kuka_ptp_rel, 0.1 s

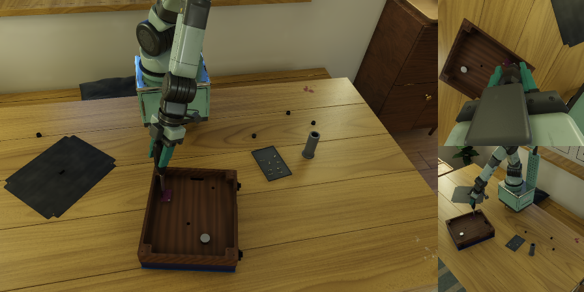R joints -38 29 -41 130 -3 16 64, 401 -81 222, 20 -32 -92, -85 -52 0, 38. Camera 1063 -76 973, -66 17 -73, 20 98 5

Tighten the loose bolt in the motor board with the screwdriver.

GRIP(28.1)
